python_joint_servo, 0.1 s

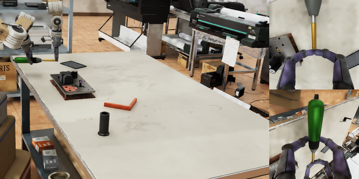R joints 64 -2 -79 102 -71 -32 77, 273 114 854, 7 54 -84, -20 83 52, 27, tips 0 -22 145, 0 22 146. L joints 98 13 -111 88 -71 7 90, 409 148 847, 0 0 -100, -25 97 0, 0, tips 0 8 130, 0 -6 130. Torso joints 477. Base. Camera 833 -2003 1457, 2 94 -33, 100 1 8
right.servo_j([1.123, -0.029, -1.384, 1.785, -1.234, -0.567, 1.338])
right.gripper.move(0.027)
right.move_thumb(0.000, -0.022, 0.145)
right.move_index(0.000, 0.022, 0.146)
left.servo_j([1.715, 0.220, -1.929, 1.538, -1.238, 0.120, 1.568])
left.gripper.move(0.000)
left.move_thumb(0.000, 0.008, 0.130)
left.move_index(0.000, -0.006, 0.130)
torso.move(0.477)
base.move(0.000, 0.000, 0.000)

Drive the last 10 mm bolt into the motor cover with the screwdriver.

right.servo_j([1.004, 0.119, -1.347, 1.850, -1.031, -0.540, 1.130])
right.gripper.move(0.012)
right.move_thumb(0.000, 0.006, 0.132)
right.move_index(0.000, -0.017, 0.124)
left.servo_j([1.714, 0.219, -1.928, 1.540, -1.239, 0.120, 1.570])
left.move_thumb(0.000, 0.005, 0.127)
left.move_index(0.000, 0.000, 0.127)
